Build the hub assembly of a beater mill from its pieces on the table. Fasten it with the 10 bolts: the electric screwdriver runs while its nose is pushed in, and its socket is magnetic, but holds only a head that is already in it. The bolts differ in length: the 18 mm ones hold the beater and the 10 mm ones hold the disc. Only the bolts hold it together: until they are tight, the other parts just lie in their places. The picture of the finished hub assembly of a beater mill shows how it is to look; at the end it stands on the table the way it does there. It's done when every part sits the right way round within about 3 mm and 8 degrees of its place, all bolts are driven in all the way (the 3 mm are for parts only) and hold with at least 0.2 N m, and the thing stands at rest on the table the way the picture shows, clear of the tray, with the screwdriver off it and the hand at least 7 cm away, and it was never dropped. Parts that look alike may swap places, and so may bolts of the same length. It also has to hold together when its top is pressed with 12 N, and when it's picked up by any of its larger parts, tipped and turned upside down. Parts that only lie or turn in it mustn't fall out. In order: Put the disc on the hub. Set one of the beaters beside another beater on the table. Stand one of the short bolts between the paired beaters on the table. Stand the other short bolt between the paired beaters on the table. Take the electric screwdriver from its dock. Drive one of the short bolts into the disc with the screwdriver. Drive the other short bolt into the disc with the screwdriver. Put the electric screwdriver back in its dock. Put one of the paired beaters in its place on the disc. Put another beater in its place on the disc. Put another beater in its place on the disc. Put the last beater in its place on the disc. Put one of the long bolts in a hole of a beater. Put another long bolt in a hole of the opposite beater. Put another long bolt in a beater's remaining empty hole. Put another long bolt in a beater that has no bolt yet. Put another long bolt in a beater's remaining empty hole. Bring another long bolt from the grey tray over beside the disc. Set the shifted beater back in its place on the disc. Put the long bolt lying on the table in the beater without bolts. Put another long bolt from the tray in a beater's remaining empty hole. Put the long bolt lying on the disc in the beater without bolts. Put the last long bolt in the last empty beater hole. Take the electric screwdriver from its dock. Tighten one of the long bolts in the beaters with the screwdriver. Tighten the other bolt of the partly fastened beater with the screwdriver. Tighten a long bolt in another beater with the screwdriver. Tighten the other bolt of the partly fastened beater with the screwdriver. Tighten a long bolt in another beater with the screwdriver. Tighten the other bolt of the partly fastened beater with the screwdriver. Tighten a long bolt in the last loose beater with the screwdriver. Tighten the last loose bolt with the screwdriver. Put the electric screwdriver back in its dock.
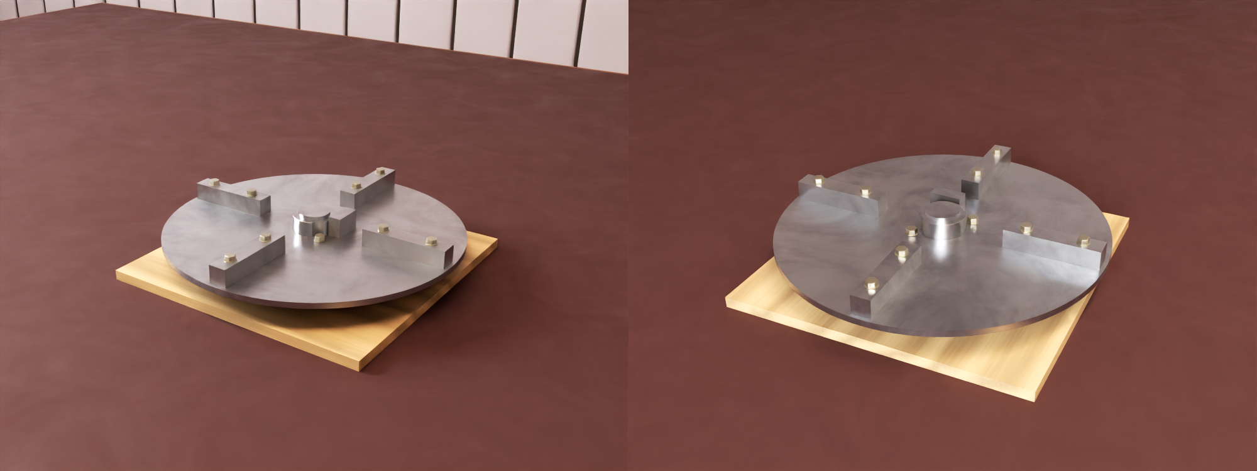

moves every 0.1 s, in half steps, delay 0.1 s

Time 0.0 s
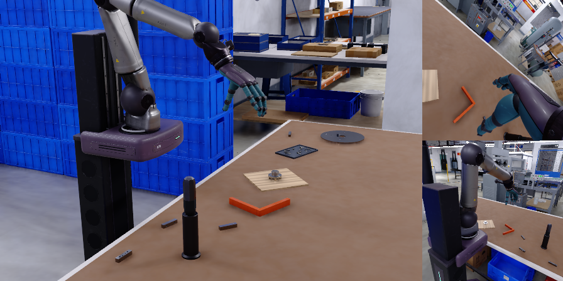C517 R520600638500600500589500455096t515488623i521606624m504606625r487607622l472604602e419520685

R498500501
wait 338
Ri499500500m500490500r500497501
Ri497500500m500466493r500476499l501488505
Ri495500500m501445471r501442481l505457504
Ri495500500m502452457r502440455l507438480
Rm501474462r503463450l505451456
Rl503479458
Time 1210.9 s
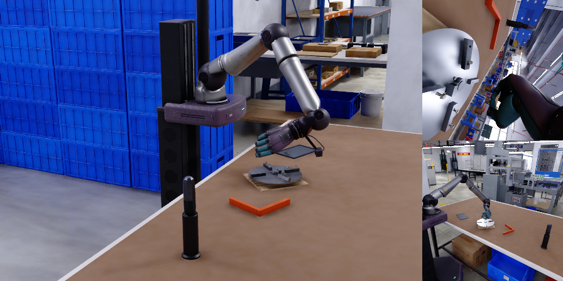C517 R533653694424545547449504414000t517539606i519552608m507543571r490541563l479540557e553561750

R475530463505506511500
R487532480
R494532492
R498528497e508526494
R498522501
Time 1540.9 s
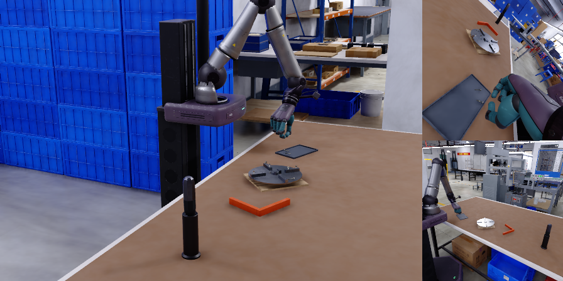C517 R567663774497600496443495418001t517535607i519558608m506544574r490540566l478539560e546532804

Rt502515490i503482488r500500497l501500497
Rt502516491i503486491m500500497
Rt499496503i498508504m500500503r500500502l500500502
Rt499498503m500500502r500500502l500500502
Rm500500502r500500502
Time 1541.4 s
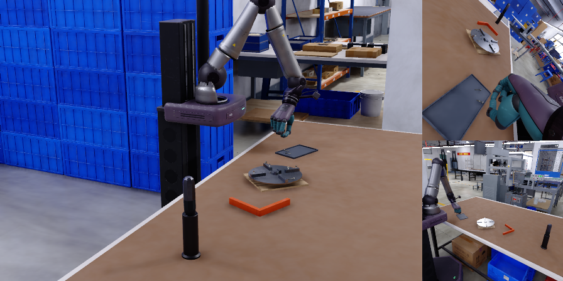C517 R567663774497600496443495418000t518538604i519552605m506543573r490540565l479539558e546532804

Rm500500501r500500501l500500501
hold
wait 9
R497492499
R496482498502500499500
R496474498505498497500
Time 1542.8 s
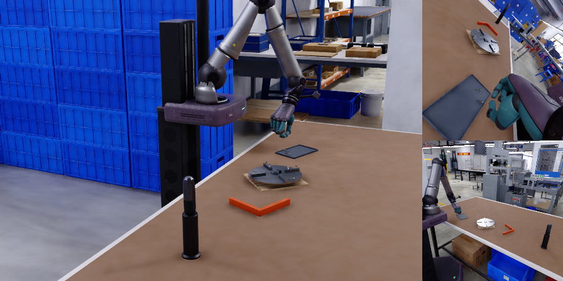C517 R567663774498600496443495418000t517537606i518557608m506543574r490540566l479539560e546532804

R496476498507494493500
R497494499507492488500
R496516501506490484500
R497534502505490482500
R497544502503490483500
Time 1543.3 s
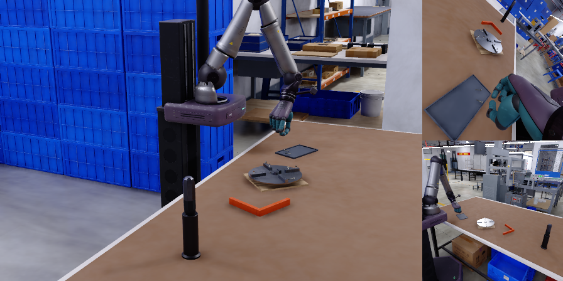C517 R567661774505600501447504415000t517537606i518557608m506543574r490540566l479539560e541529803

R496542501501494487500
R497536499501496490500
R497530499
R496526501
R497518499e518516517
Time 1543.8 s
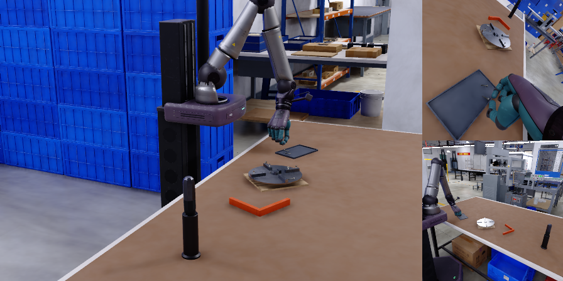C517 R568670775513599502451508413000t517537606i518557608m506543574r490540566l479539560e546532806

R497512499
hold
R497502499
hold
hold
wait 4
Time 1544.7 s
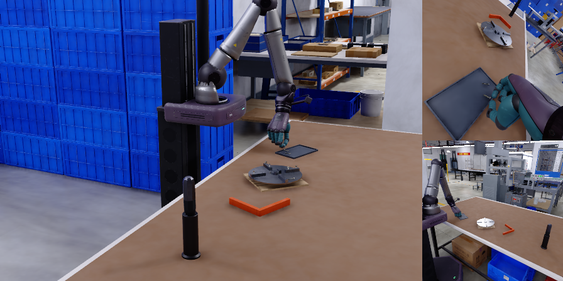C517 R567672775513599502451509413000t517537606i518557608m506543574r490540566l479539560e549535808

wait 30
R499502496500498500500e504504509
R499506491500496500500
R501512487500494500500e515512519
R502516484500494500500
R501516487e517518522
R499514491
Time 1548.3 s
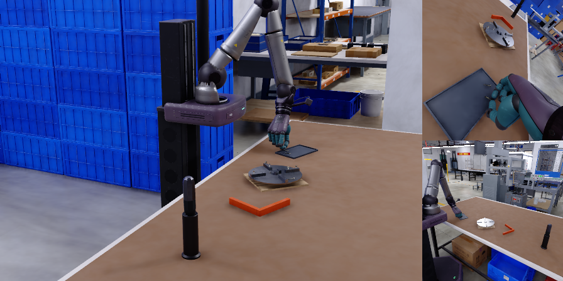C517 R568674773513599503454508412000t517537606i518557608m506543574r490540566l479539560e551536811

R498508497e508512523
R497506499
hold
hold
hold
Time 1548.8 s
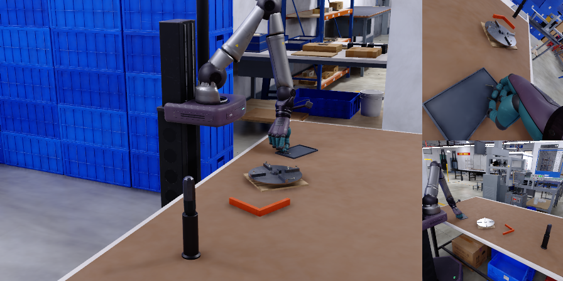C517 R568676772513599502454508412000t517537606i518557607m506543574r490540566l479539560e553539814

hold
Ri500500501
Rt501500501
hold
Ri500500501
hold
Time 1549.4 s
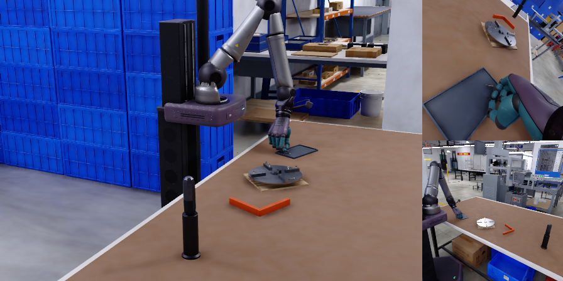C517 R568676772513599502454508412000t518537607i519557608m506543574r490540566l479539560e553539814

hold
Rt500500499
hold
hold
hold
hold
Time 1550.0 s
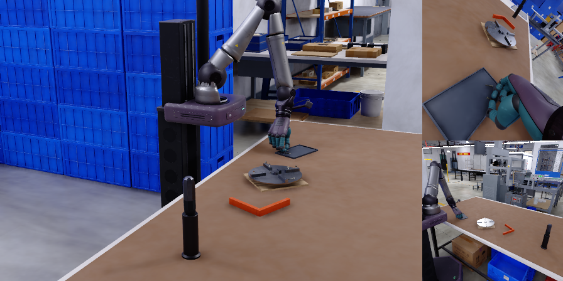C517 R568676772513599502454508412000t518537606i519557608m506543574r490540566l479539560e553539814

hold
R499498498e498500511
Rt499504500i500495500
hold
R497498499t500504500i501495499
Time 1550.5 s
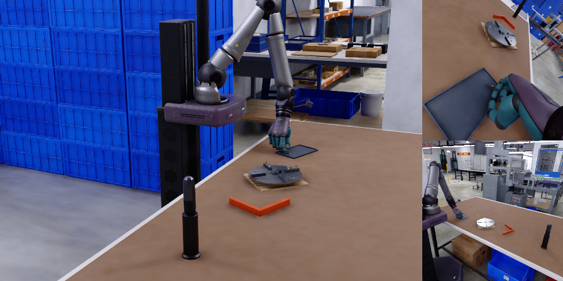C517 R568676772513599503454508411000t518538606i519556608m506543574r490540566l479539560e553539816

Rt500503500
Rt500500499m500500499r500500499
Rm500500498r500500498l500500498
hold
R497496499i500499499m500500498r500500498e498500508
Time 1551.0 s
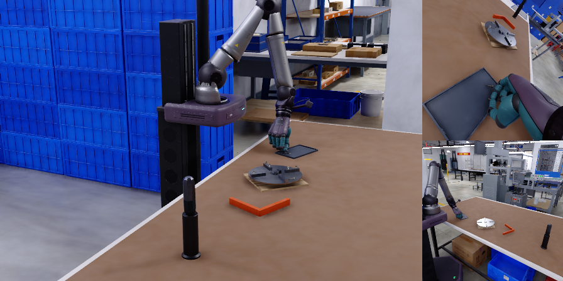C517 R568676772513599503454508411000t517540606i519553608m506543573r490540565l479539559e553539816

R499494498l501500499
R499490498t501501500e493496514
R499486498m500500499r500501499
R499482498
R497478499
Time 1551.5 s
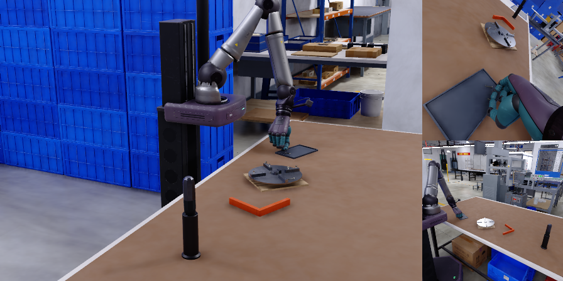C517 R568675772513599503454508412000t518539606i519552608m506543571r490540563l479539557e552538818

R497476499
R497476499
hold
hold
hold
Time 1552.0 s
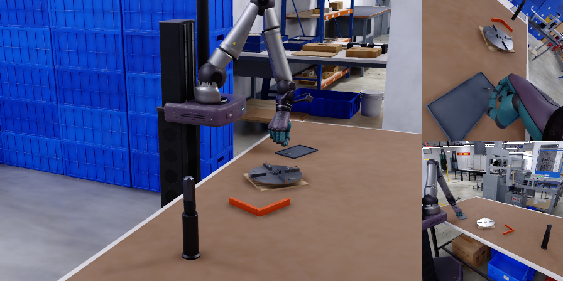C517 R568670772513599503454508411000t518539606i519553608m506543571r490541563l479539557e547535816

hold
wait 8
Rt500501499
hold
hold
hold
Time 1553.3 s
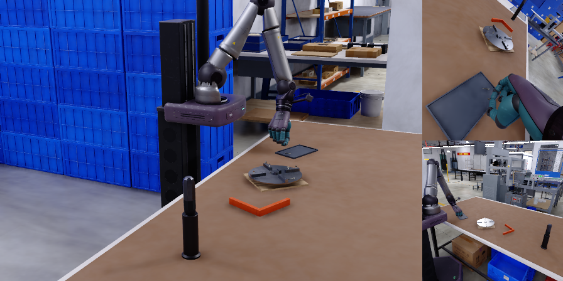C517 R568670772513599503454508411000t518539606i519553608m506543571r490541563l479539557e547535816

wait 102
R496492493
R493482486499498503500
R486470468495498511500
R479460451492498520500
R476458432491498530500
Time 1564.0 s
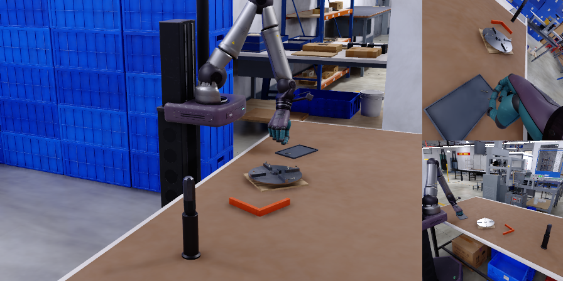C517 R567667770511599502455507411000t518539606i519553608m506543571r490541563l479539557e545533815

R474462419493496536500
R471468411493496541500
R468472409495496542500
R468476409497498543500
R469480407500498543500e538528453
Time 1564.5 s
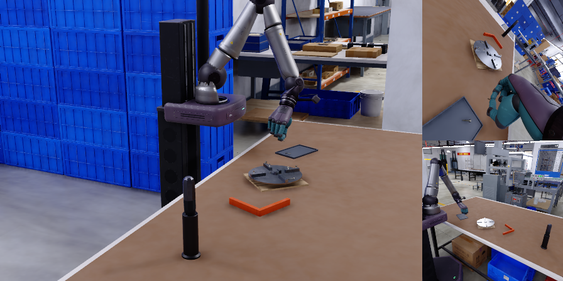C517 R560659752484599496458490410000t518539606i519552608m506543571r490541563l479539557e547533807

R470482409503498544500
R470484412506500542500
R471486414509500542500
R471488414511500541500
R470492412513500542500
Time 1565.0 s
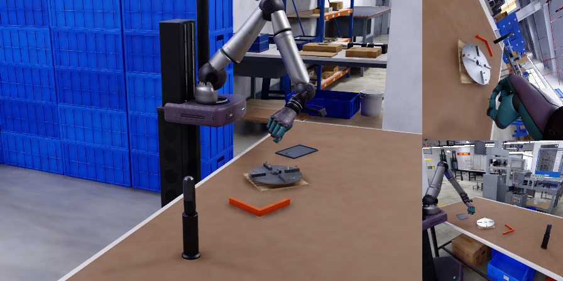C517 R553655732452588499464479409000t518539606i519552608m506543571r490541563l479539557e555540796

R469494410515500540500
R466496410520500540500
R466496410521500539500e524552424
R466498414522502536500
R469500417523502535500
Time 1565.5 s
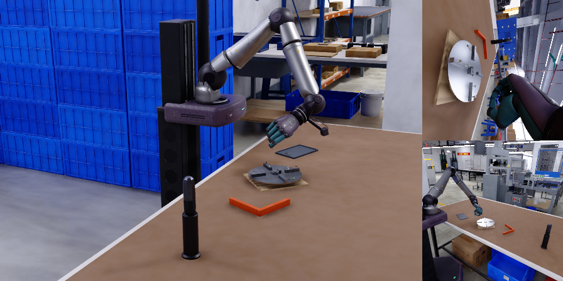C517 R545653713427568510470481406000t518539606i519552608m506543571r490541563l479539557e563551782

R471504421524502532500
R473508424527502533500
R473514431526500528500
R476522439523500523500
R483530456516500516500
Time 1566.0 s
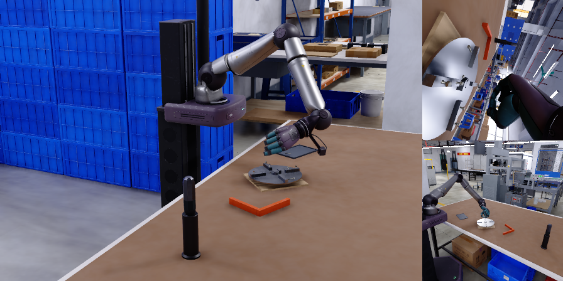C517 R539653695413544522472492404000t518539606i519552608m506543571r490541563l479539557e566564766

R488534475508500509500
R495534489
R496532498
R498526501
R498518501
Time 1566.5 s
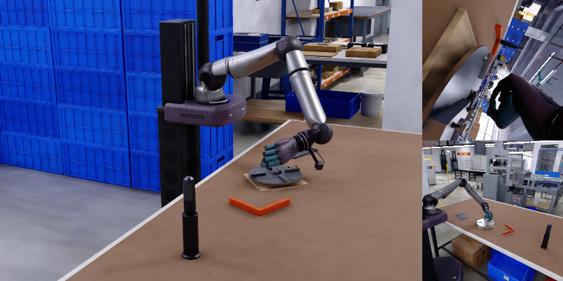C517 R536660689410535525472497404000t518539606i519552608m506543571r490541563l479539557e567574759

R500510500
hold
hold
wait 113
R496500501
R494504502
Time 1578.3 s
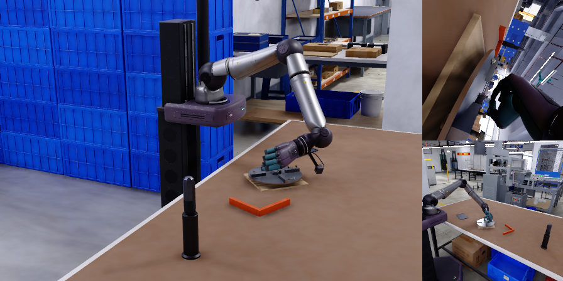C517 R536663689410535525472497404000t518539606i519552608m506543571r490541563l479539557e567576758

R494508502
R497508502
hold
R498502501
R498502501
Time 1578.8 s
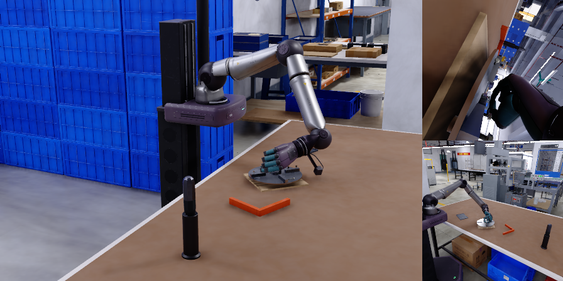C517 R536664689410535525472497404000t518539606i519552608m506543571r490541563l479539557e568577758

hold
hold
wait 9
R500502500
R501508502
R501510502
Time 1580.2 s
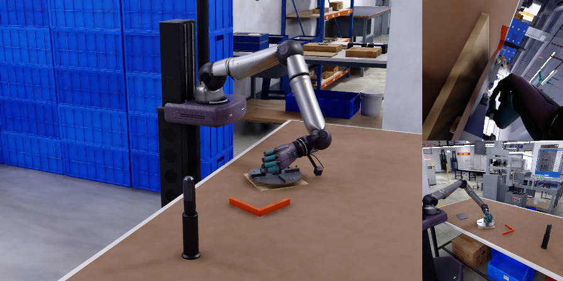C517 R536664689410536525472497404000t518539606i519552608m506543571r490541563l479539557e568577758

R501508502
hold
hold
hold
hold
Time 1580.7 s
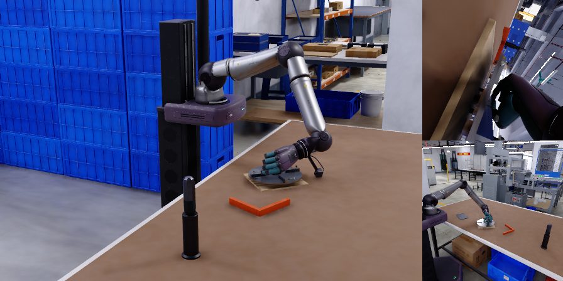C517 R536666690410536525472497404000t518539606i519552608m506543571r490541563l479539557e568579758

hold
hold
hold
hold
hold
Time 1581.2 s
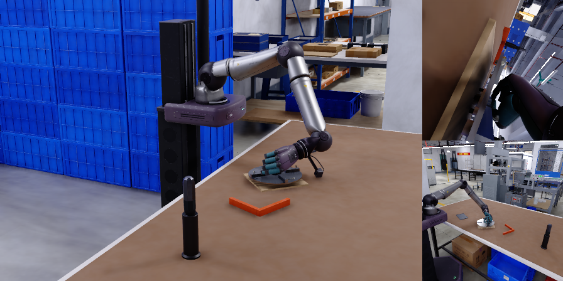C517 R536666690410536525472497404000t518540605i519552608m506543571r490541563l479539557e568579758

hold
hold
hold
hold
hold
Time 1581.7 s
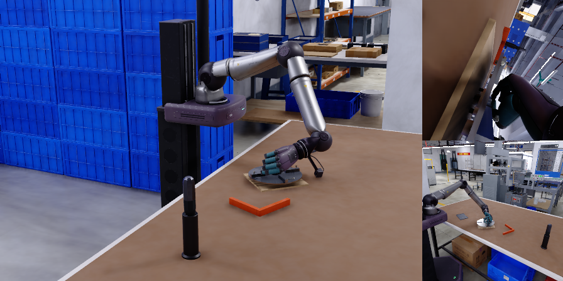C517 R536666690410536525472497404000t518540605i519552608m506543571r490541563l479539557e568579758

hold
hold
hold
hold
hold
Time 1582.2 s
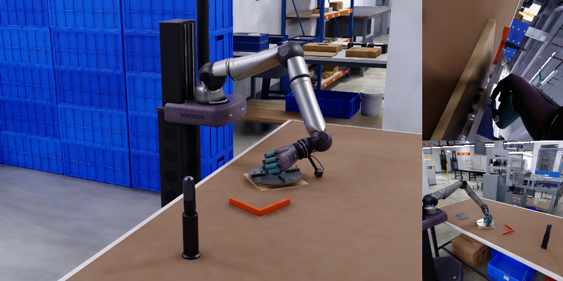C517 R536666690410536525472497404000t518540605i519552608m506543571r490541563l479539557e568579758

hold
hold
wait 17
Rt500501500
Rt500498500i500502500
Rt500495500i500505500
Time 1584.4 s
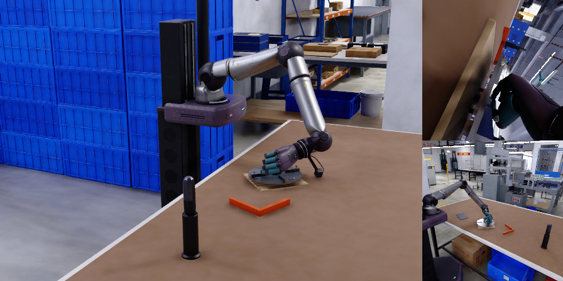C517 R536666690410536525472497404000t518540606i519552608m506543571r490541563l479539557e568579758

Rt500493500i499508500m500500501r500500501l500500501
Rt500496500m500500502r500499502
Rt500498501m500500503r500499503l500500502
hold
hold
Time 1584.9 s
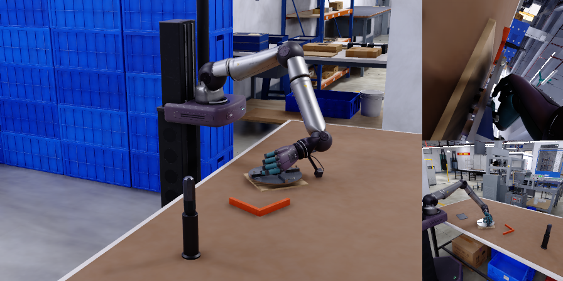C517 R536666690410536525472497404003t518534606i518560608m506543573r490540565l479539559e568579758

Rm500500501
R502496499
R508494497
R514486496498500494500
R520476494497500485500e487466499
R521464496493500476500
R518456495490500468500
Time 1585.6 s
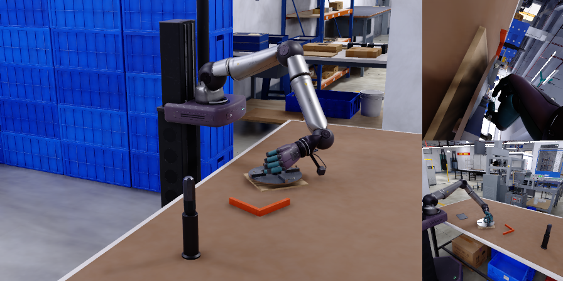C517 R539664689411539525472498404003t518533606i518561608m506543574r490540566l479539559e567576758

R513460498490500468500
R509470499492500474500
R504482499496500483500
R500490500497500492500
hold
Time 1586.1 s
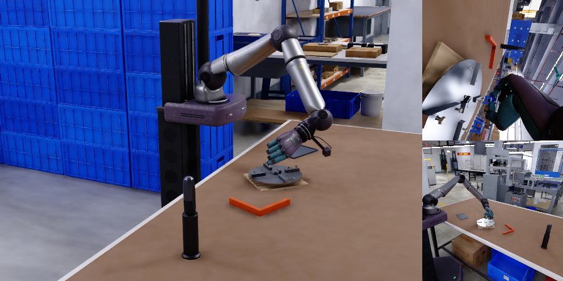C517 R542658688421557522472498404003t518533606i518561608m506543574r490540566l479539559e563563760

hold
hold
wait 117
B500495500
B500483500
B499468500
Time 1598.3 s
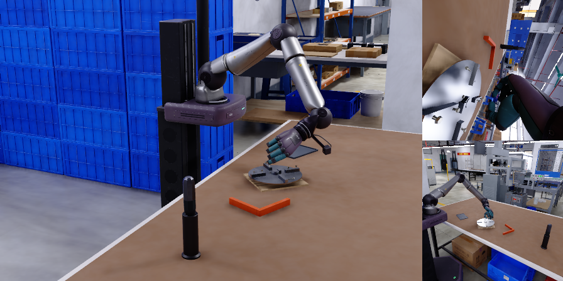C517 R542657688422558522472497404003t518533606i518561608m506543574r490540566l479539559e562563760

R496502493 B499455500
B499446500
B499442500
B499443500
B500448500
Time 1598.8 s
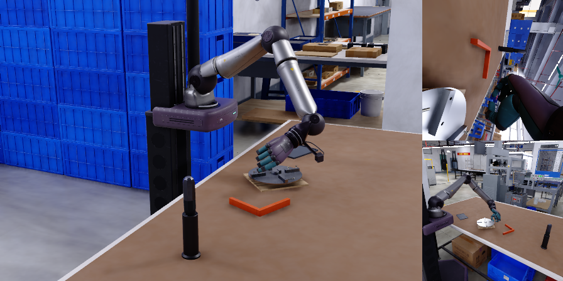C517 R531657666422558522472497404003t518533606i518561608m506543574r490540566l479539559e551563739

B500458500
B500471500
B499486500
hold
hold
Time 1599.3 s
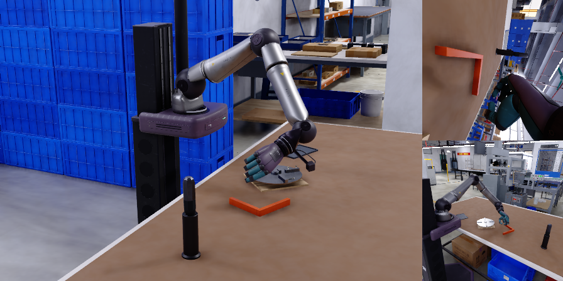C517 R521657648422558522471498404003t518533606i518561608m506543574r490540566l479539559e542563721

hold
hold
hold
hold
hold
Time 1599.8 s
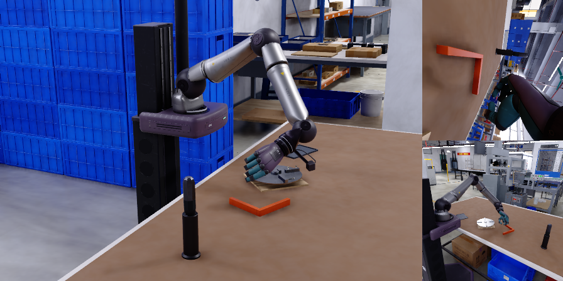C517 R522657648422558522472497404003t518533606i518561608m506543574r490540566l479539559e542563721

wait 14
R498494501
R502484503503500501500
R506472506508498502500
R510462508517494503500
R513462508528490505500
